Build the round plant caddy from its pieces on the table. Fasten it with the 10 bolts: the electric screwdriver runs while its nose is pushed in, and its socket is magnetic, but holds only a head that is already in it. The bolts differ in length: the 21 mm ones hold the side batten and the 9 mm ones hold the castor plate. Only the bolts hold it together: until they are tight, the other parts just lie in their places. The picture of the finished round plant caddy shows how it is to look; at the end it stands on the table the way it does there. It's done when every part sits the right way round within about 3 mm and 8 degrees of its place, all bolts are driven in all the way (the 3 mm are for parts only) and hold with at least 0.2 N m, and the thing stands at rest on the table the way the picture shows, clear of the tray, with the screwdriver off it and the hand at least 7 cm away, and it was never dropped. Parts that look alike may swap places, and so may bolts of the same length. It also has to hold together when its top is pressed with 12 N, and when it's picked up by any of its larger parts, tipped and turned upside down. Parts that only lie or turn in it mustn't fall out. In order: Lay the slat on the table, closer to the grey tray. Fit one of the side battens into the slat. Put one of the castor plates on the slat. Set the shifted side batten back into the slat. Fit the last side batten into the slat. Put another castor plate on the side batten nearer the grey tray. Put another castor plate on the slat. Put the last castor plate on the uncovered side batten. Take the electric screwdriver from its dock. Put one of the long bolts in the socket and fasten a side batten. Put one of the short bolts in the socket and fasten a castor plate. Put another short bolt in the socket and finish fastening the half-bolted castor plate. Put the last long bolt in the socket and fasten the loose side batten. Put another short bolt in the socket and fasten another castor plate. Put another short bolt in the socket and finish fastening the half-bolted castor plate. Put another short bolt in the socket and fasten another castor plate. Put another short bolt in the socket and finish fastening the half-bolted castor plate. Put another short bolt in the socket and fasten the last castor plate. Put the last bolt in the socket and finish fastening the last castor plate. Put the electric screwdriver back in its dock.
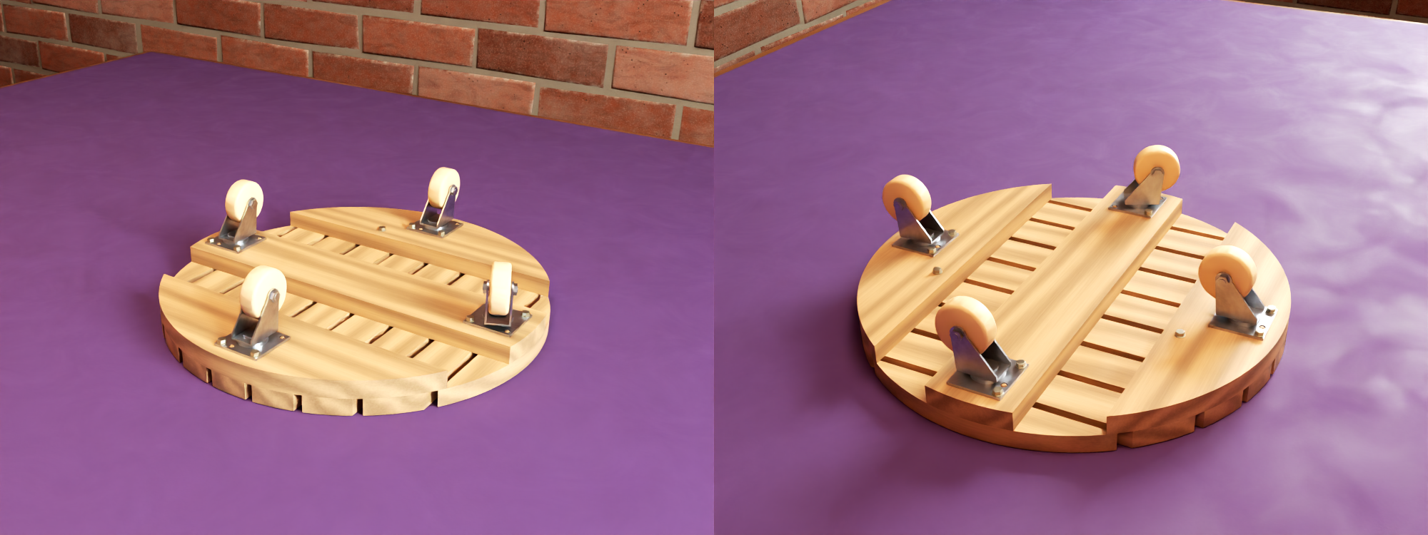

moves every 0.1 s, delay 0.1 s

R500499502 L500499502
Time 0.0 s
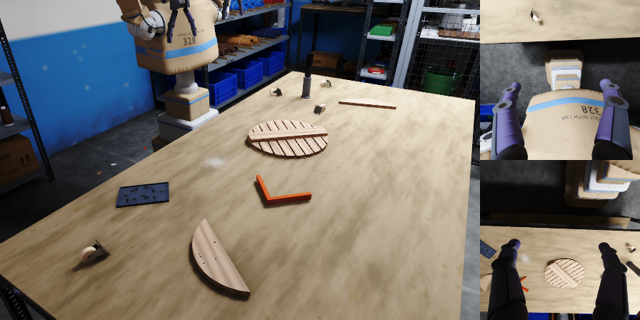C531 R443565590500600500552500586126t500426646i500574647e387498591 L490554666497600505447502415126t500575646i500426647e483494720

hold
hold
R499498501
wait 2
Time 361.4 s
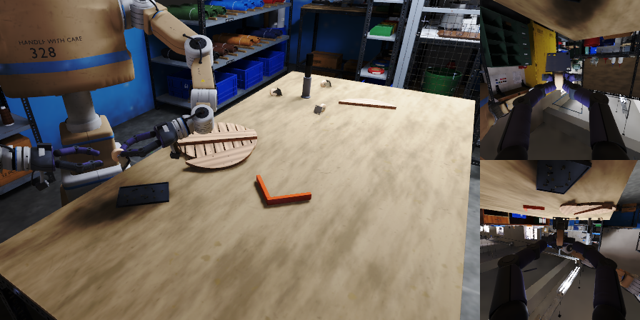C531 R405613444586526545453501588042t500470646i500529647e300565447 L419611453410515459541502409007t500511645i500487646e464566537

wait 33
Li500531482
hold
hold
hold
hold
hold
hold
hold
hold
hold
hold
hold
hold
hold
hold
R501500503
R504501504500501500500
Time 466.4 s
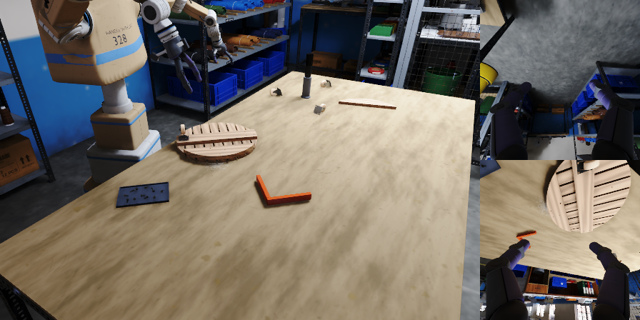C531 R462586515542591492515502599099t500441646i500557647e402508479 L475637780524584548409502542096t500557646i500444646e415546730

B491541446
B491543442
B490547438
B489550435
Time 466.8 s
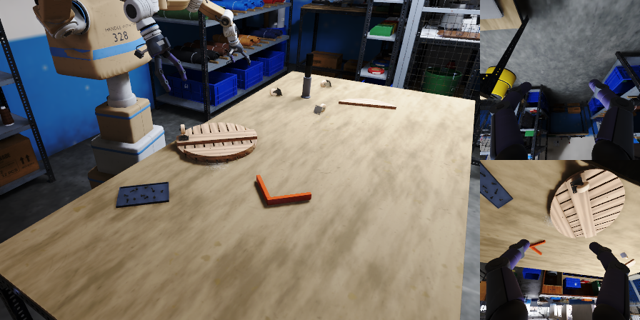C531 R445586518540591485531502595099t500441646i500557647e382508492 L503637777532584544418502557096t500557646i500444646e435546738

L499498500 B489552431
B489554428
B489558423
B489559423
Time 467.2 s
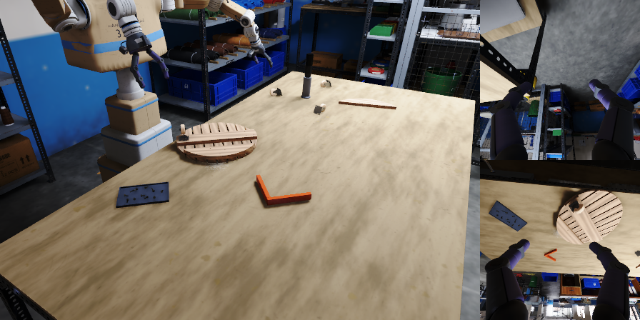C531 R426586526536591477551501586099t500441646i500557647e359508514 L538637767540584536432502573096t500557646i500444646e463546743

B488561421
B488562419
B488561419
B488562418
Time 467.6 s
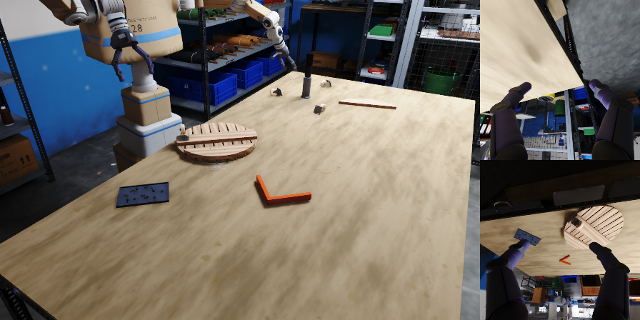C531 R407586541529591469570502571099t500441646i500557647e339508544 L574637747548584525452502588096t500557646i500444646e495546742

B488562418
B488561420
B488562419
B489558423
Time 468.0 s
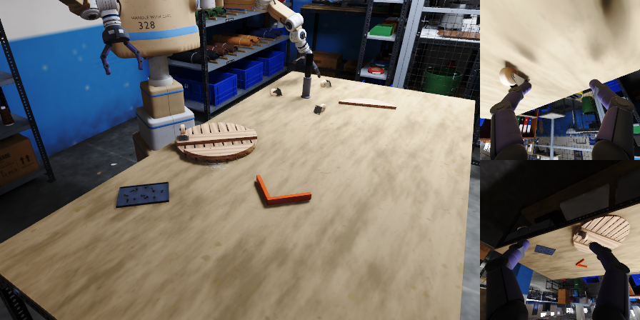C531 R392586559521591463586501551099t500441646i500557647e326508580 L605637717552584512475502597096t500557646i500444646e527546733

B489557425
B489555428
B489553430
B489549434
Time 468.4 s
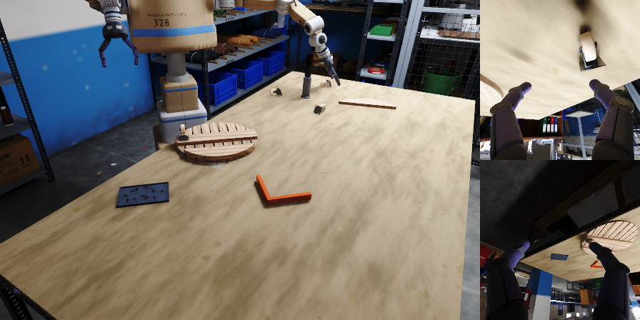C531 R382586579512591459595502530099t500441646i500557647e323508615 L626637684554584500498502600096t500557646i500444646e554546717

B490548436
B491544442
B491541446
B492536452
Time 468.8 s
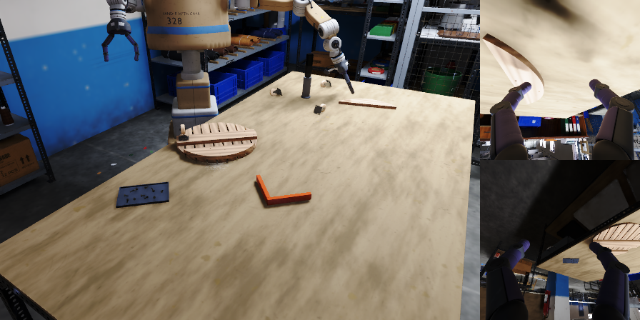C531 R378586597504591458599502512099t500441646i500557647e327508644 L637637654553584490517501599096t500557646i500444646e572546700

B493533457
B493529463
B494524469
B495519474
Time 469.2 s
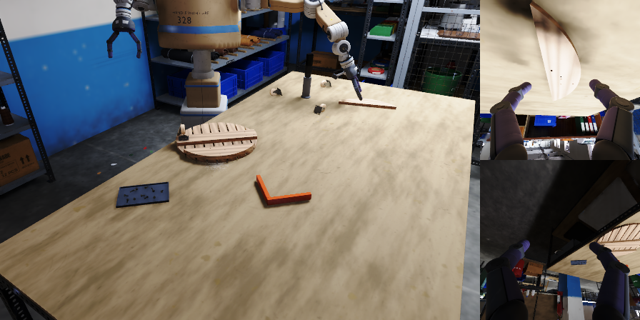C531 R377586609498591458600502499099t500441646i500557647e332508663 L641637634551584483529501596096t500557646i500444646e584546686

B497514480
B498511486
B498506493
hold
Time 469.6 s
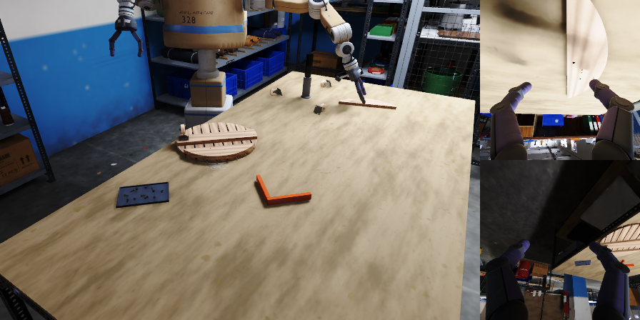C531 R377586614496591458600502494099t500441646i500557647e336508672 L642637624550584481534501594096t500557646i500444646e588546679

hold
hold
hold
hold
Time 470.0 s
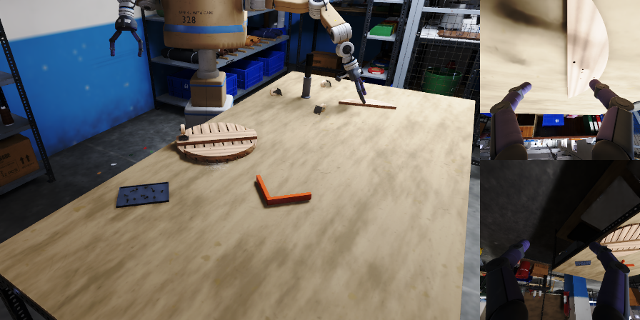C531 R377586615496591458600502494099t500441646i500557647e336508673 L642637625550584480534501594096t500557646i500444646e589546679

hold
hold
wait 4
L499498502
L500498506
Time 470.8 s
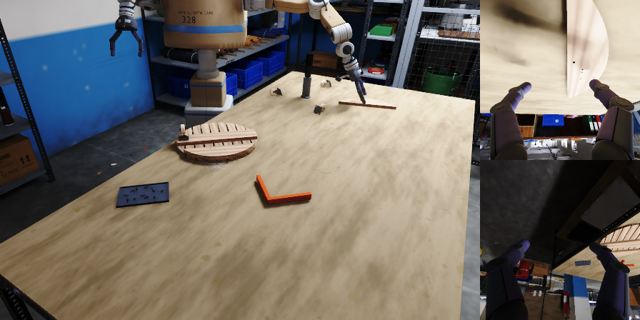C531 R377586615496591458600502494099t500441646i500557647e336508673 L642637625550584480534502594096t500557646i500444646e588546679

L501498510500499500500
L501498514500498500500
L502498517500498500500
L503498519500498500500
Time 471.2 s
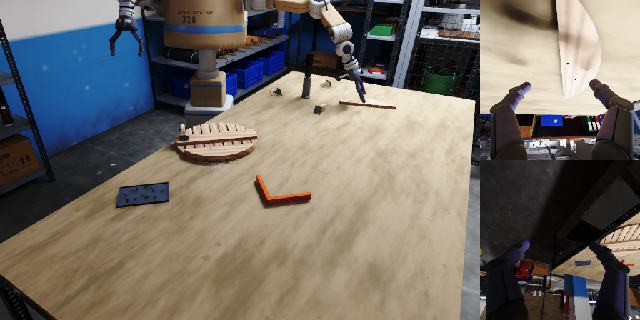C531 R377586615496591458600502494099t500441646i500557647e336508673 L643637628551584481533501595096t500557646i500444646e590545682

L503498518
L502498513500499500500
L501497509
L500497506500499500500
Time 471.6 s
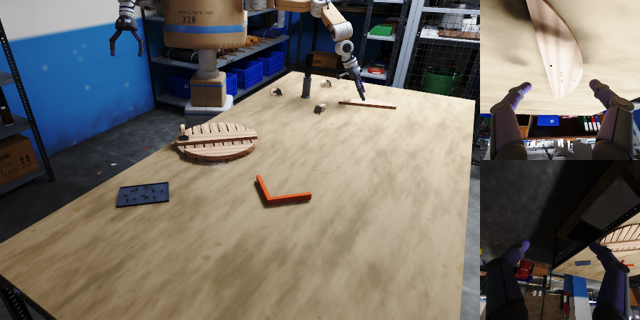C531 R377586615496591458600502494099t500441646i500557647e336508673 L644637635551584482531501595096t500557646i500444646e592545688

hold
hold
hold
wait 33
L500500501
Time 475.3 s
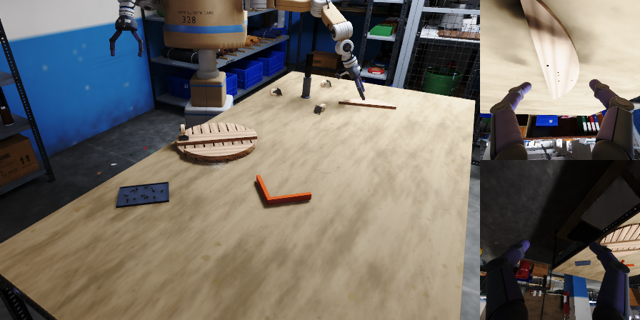C531 R377586615496591458600502494099t500441646i500557647e336508672 L644637636551584483530501595096t500557646i500444646e592545689

L501502500
L503504500
L505506500
L506509500
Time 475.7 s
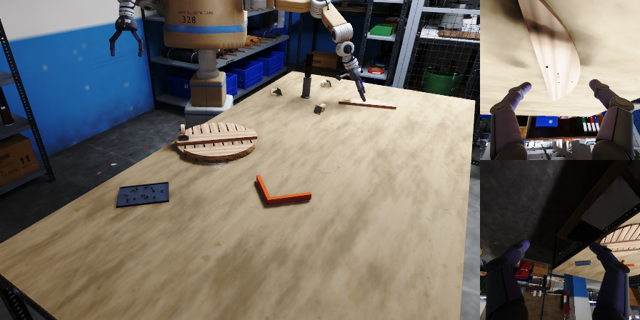C531 R377586615496591458600502494099t500441646i500557647e336508672 L646639636551584483530501595096t500557646i500444646e592546687

L506511500e495511490
L506510500
L505508500
L503505499
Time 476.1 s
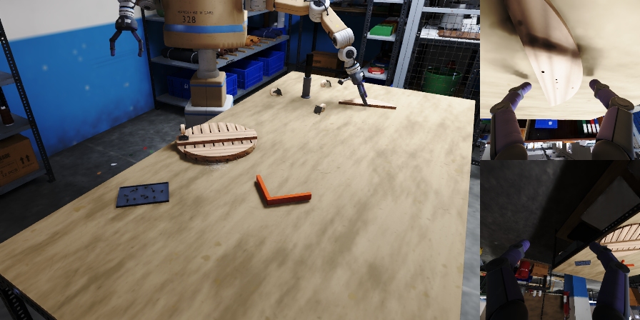C531 R377586615496591458600502494099t500441646i500557647e336508672 L649644635551584483530501595096t500557646i500444646e590550683

L502502501
L500500501
hold
hold
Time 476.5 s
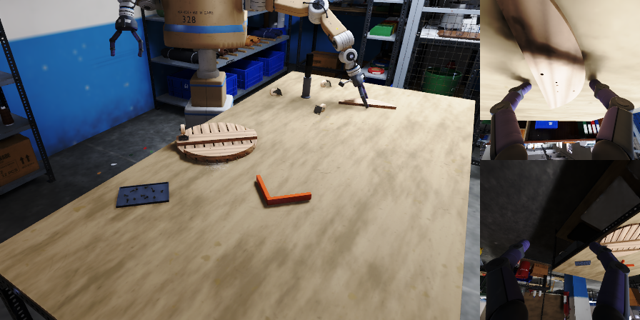C531 R377586615496591458600502494099t500441646i500557647e336508672 L650646635551584483530501595096t500557646i500444646e589551681

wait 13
Lt500496500i500503500
Lt500486500i500512500
Lt500487500i500512500
Li500512500
Li500511500
Lt500505500i500506500
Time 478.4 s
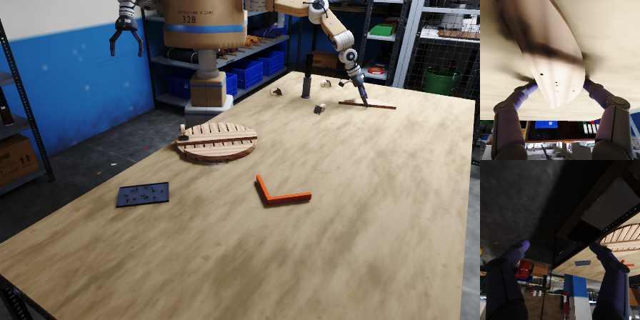C531 R377586615496591458600502494099t500441646i500557647e336508672 L650646635551584483530501595072t500545646i500456646e589551681

Lt500495500i500517498
Lt500482498i500532492
Lt500475496i500536489
Lt500473495i500538487
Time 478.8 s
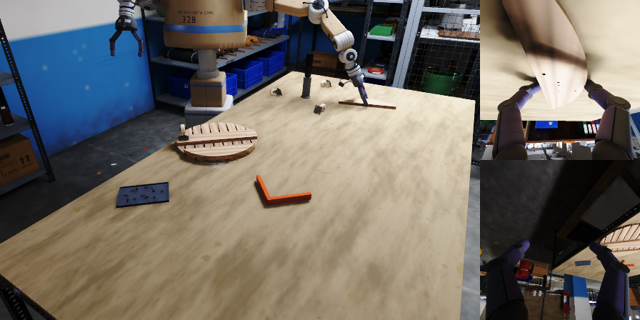C531 R377586615496591458600502494099t500441646i500557647e336508672 L650646635551584483530501595066t500546646i500464646e589551681

Lt500468493i500540486
Li500541486
hold
hold
Li500542485
Lt500470494
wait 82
L499497501
L499493501
L499488501
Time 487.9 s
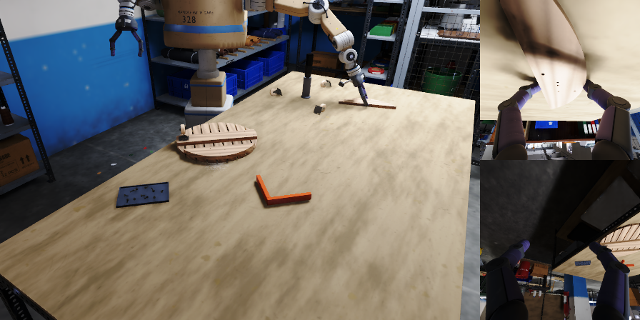C531 R377586615496591458600502494099t500441646i500557647e336508672 L650646635551584483530501595065t500544646i500463646e589551681

L498483501
L494480500500501500500
L486479497500502500500
L479480493500503500500
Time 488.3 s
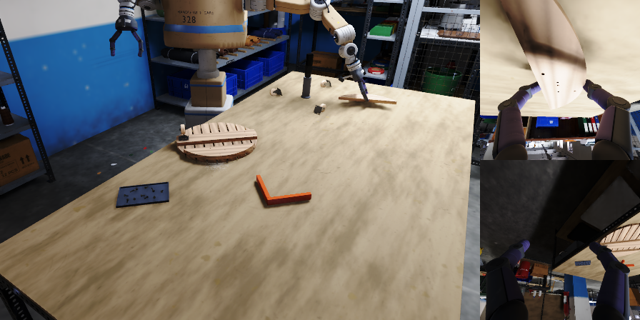C531 R377586615496591458600502494099t500441646i500557647e336508672 L648639635551584482531501595065t500544646i500463646e591548685

L469482490500504501500
L461485487501506501500
L455488485501507501500
L451491484501507501500
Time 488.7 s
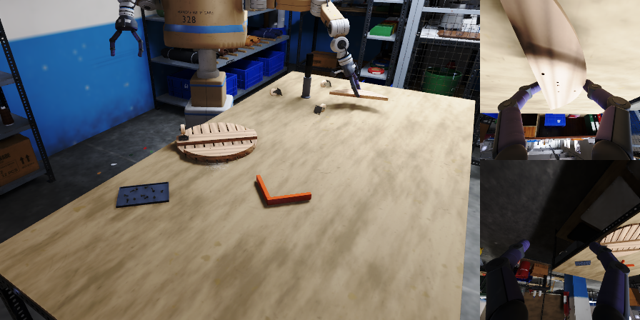C531 R377586615496591458600502494099t500441646i500557647e336508672 L634632629549585479538501593065t500544646i500463646e592545689

L448494483501507501500
L447495482500508502500
L447496482500508502500e492496478
L450496482501508501500
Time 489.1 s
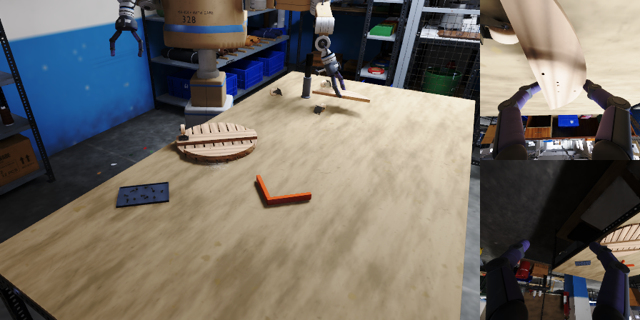C531 R377586614496591458600502494099t500441646i500557647e336508672 L612630621545586474548501587065t500544646i500463646e591544685

L449495481501508501500
L450497482500507501500
L449497481500507501500
L450498482500508501500e479498467
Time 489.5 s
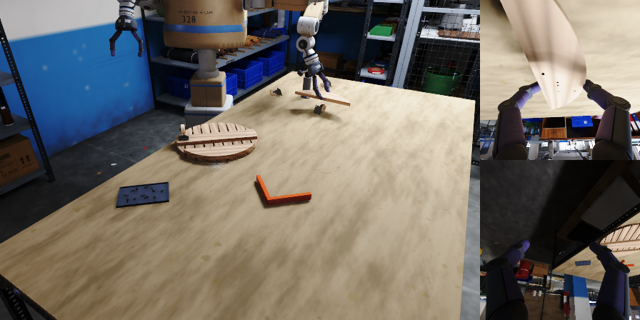C531 R377586615496591458600502494099t500441646i500557647e337508672 L590630612541586470558501581065t500544646i500463646e586543674

Re501502499 L448498481500508501500
L449497482500508501500e474499468
Re501498498 L447498483500508501500
L449499485500507500500e470504471
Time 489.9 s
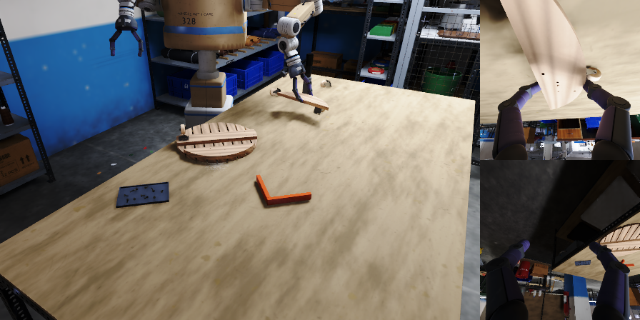C531 R377587615496591458600502494099t500441646i500557647e337509673 L567630603536586465568502574065t500544646i500463646e577541660

L448496485499507500500
L450499488500508500500e465497474
L450498486500508501500
L450498485499508500500
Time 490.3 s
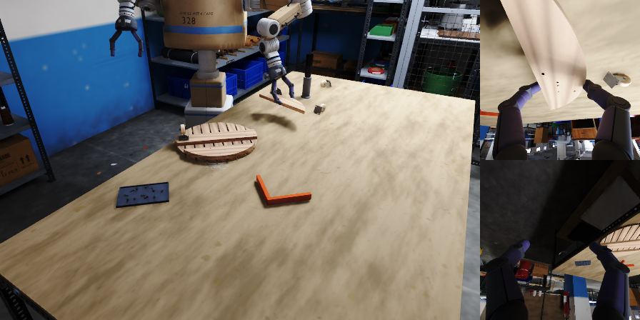C531 R377586615496591458600502494099t500441646i500557647e337508673 L545629596532586461576502565065t500544646i500463646e562541648

L449499485499508500500
L449499485499508500500e457502483
Re500499497 L450500485499508500500
L450500484499508500500
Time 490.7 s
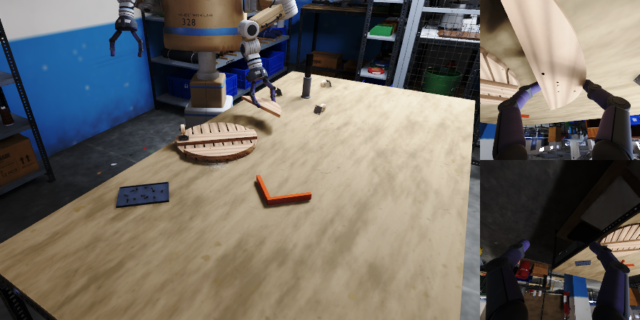C531 R376587615496591458600502494099t500441646i500557647e337509673 L522630588527586456583502556065t500544646i500463646e545542639

L450499484499508500500
L450503486499508500500
L453503487498507500500
L457504488498507500500
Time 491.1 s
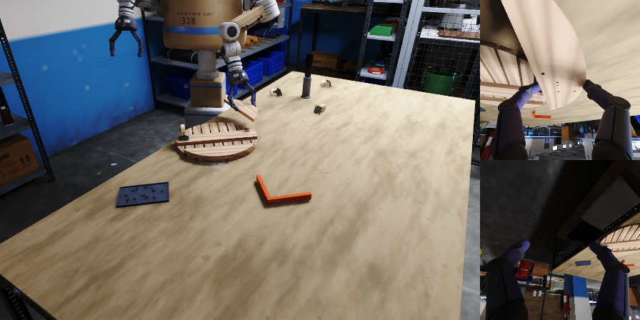C531 R376586615496591458600502494099t500441646i500557647e337508673 L500631580522585453589502546065t500544646i500463646e526543636

L464503489498506500500
L472503492499505500500
L482501495499503500500
L490501498499502500500
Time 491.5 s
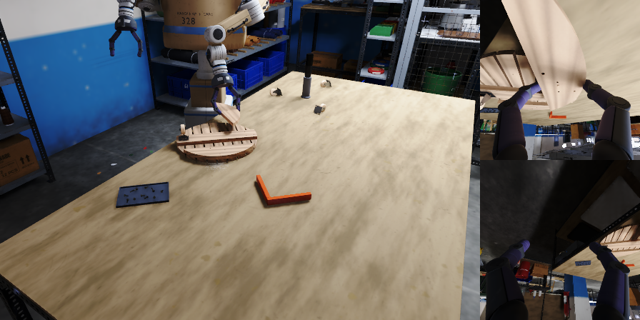C531 R376586615496591458600501494099t500441646i500557647e337508673 L485633576519585450592502539065t500544646i500463646e510547636

L496500500
hold
hold
L502498501
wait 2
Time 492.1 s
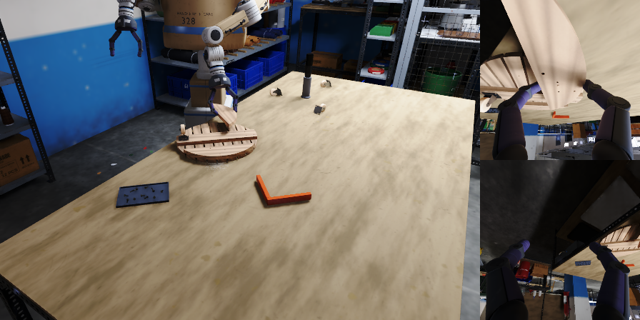C531 R376586615496591458600501494099t500441646i500557647e337508673 L483634575519584449593502538065t500544646i500463646e507549637

B501497503
B502491508
L500498501 B504486513
B506482517
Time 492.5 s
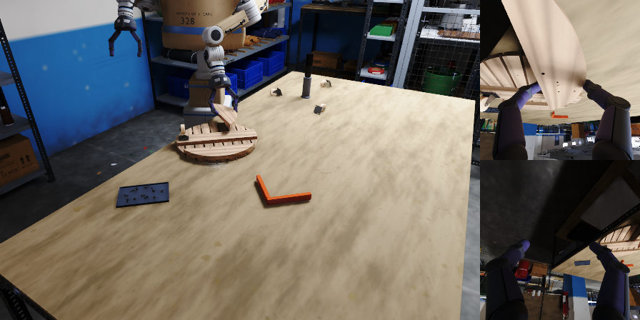C531 R376586613497591458600502496099t500441646i500557647e335508671 L483634575519584450592502539065t500544646i500463646e506548637

B507476522
B508471527
B510466532
B512462535
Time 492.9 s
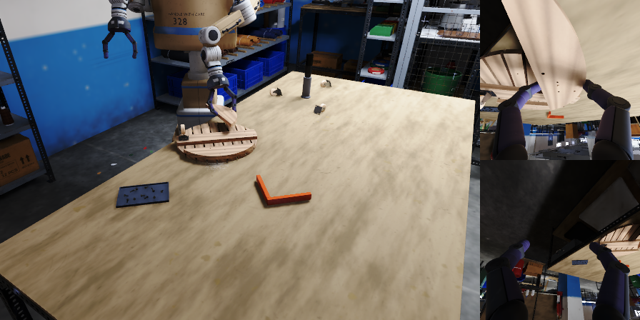C531 R372586605500591458600502503099t500441646i500557647e329508661 L482634575523584451589502546065t500544646i500463646e501549639

B513458539
B515453544
B516449547
B517447549
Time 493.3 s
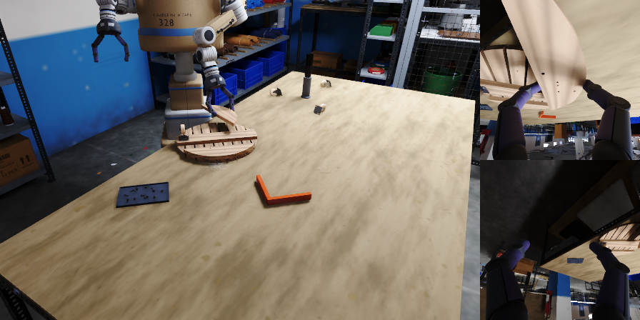C531 R368586590505591458599502515099t500441646i500557647e318508642 L480634574529584454582502557065t500544646i500463646e492549640

B519444553
B520440557
B520438558
B522434561
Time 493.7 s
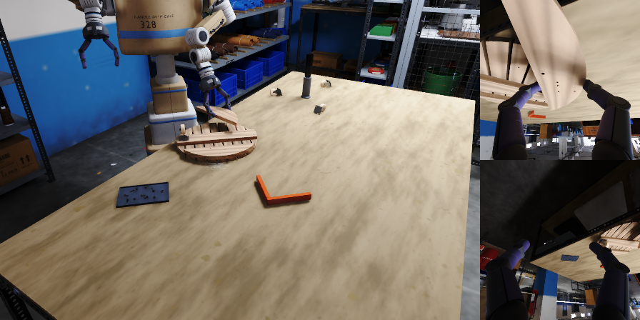C531 R365586571512591460595501531099t500441646i500557647e307508614 L478634573536584460572502569065t500544646i500463646e479549641

B523433563
B523432564
B522432563
B523430566
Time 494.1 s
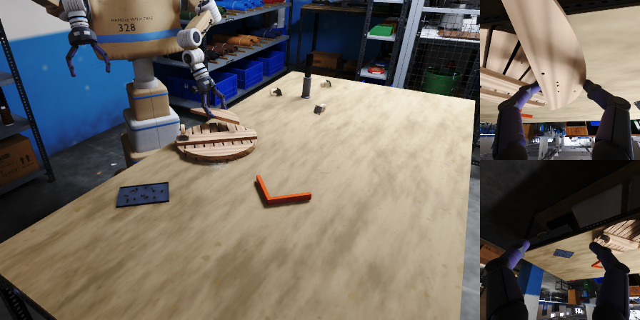C531 R365586548520591463587501549099t500441646i500557647e300508580 L476634572543584467557502582065t500544646i500463646e464549638

B524430566
B524431564
B523432564
B523431565
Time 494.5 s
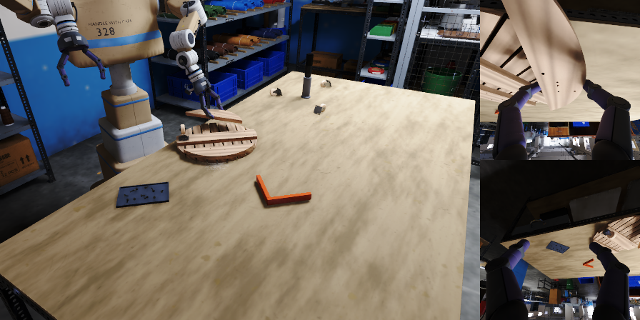C531 R370586524527591467576501565099t500441646i500557647e300508543 L474633570549584477540502592065t500544646i500463646e450549633

B522433563
B522434561
B521438558
B520440556
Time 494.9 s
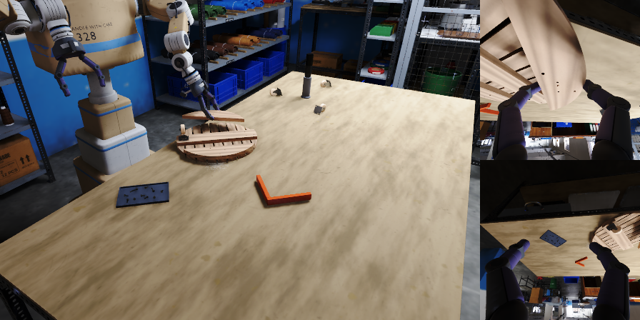C531 R379586503532591473562501579099t500441646i500557647e308508508 L472633568552584486522502598065t500544646i500463646e436549625

B519441555
B518444553
B517449547
B515452544
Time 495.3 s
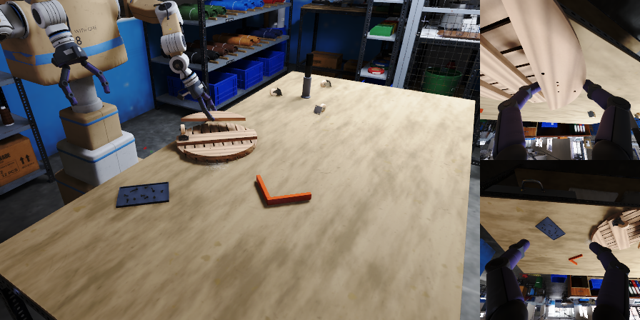C531 R390586486536591479548501588099t500441646i500557647e319508479 L471633566554584495505502600065t500544646i500463646e427548616

B514455542
B513460537
B511465533
B509469529
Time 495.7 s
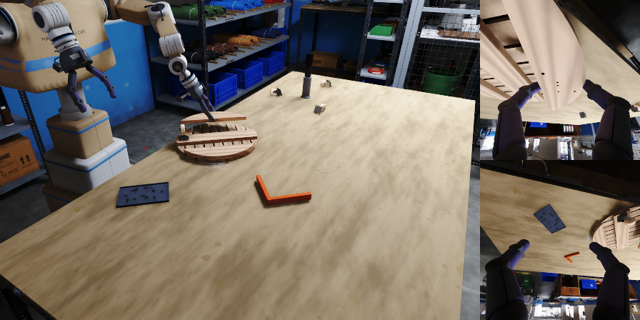C531 R400586476539591483537501593099t500441646i500557647e331508459 L471633564554584502493502600065t500544646i500463646e420548608

B508475523
B506479519
B504484515
B503490510
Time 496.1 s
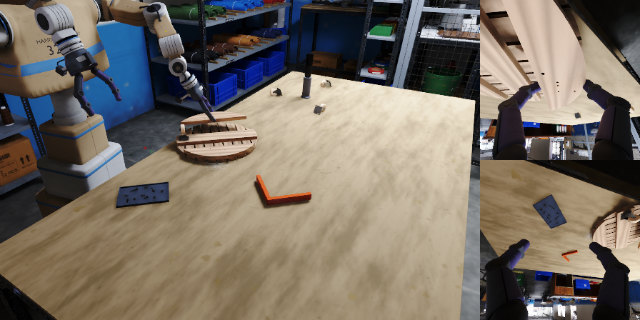C531 R406586470540591486530501595099t500441646i500557647e339508447 L471634564554584506486502599065t500544646i500463646e417548603

B502495505
hold
hold
hold
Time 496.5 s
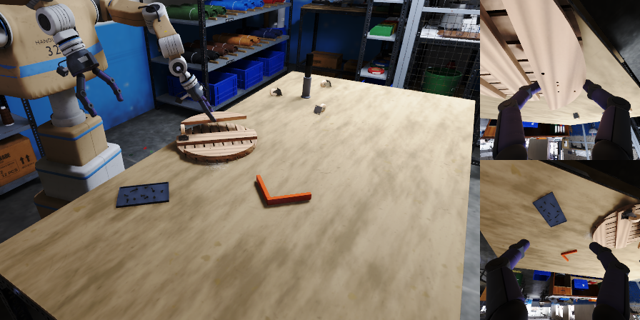C531 R408586469540591486529501596099t500441646i500557647e342508445 L471634564554584506485502599065t500544646i500463646e416548602

hold
hold
hold
hold
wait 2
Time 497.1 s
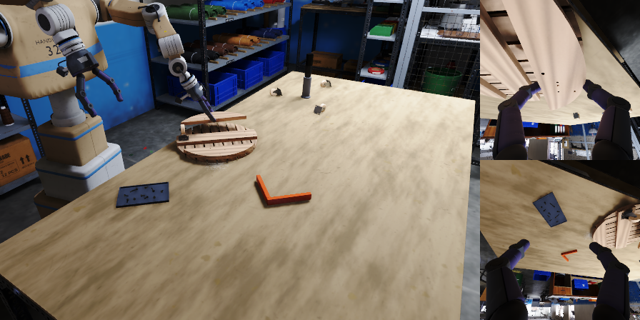C531 R408586469540591486529501596099t500441646i500557647e341508444 L471634564554584506485502599065t500544646i500463646e416548602

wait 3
L499499503
L499501504
L499503504500499500500
L499505504
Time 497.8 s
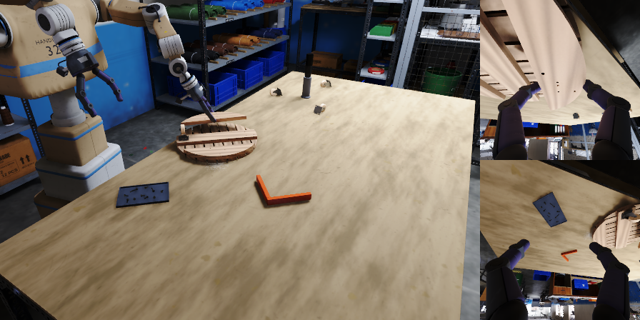C531 R408586469540591486529501596099t500441646i500557647e341508444 L471634564554584506485502599065t500544646i500463646e416549602

L498507504
L499508504
L499508503
L499507502
